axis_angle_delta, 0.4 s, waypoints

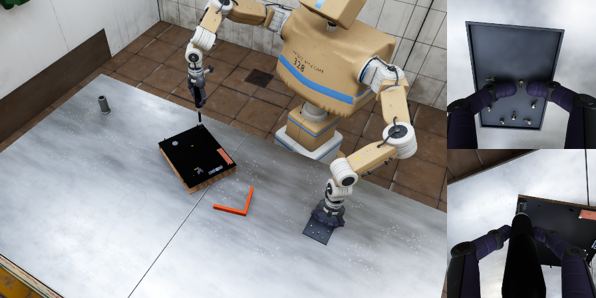R 485 -274 196, 1 2 -100, 3 100 2, 22, tips 0 -19 145, 0 20 146. L 428 418 4, 0 0 -100, -41 91 0, 10, tips 0 14 130, 0 -13 131. Base. Camera 1196 727 1270, -43 -50 -75, -76 65 0

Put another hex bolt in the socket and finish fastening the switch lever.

right position: 0.0 0.0 0.1; gripper: 0.7; thumb: 0.0 2.9 -1.5; index: 0.0 -4.0 -2.3
left position: 0.0 0.0 -0.4; rotation: -0.41 0.18 -0.90 0.9; thumb: 0.0 0.1 0.0; index: 0.0 0.0 0.0
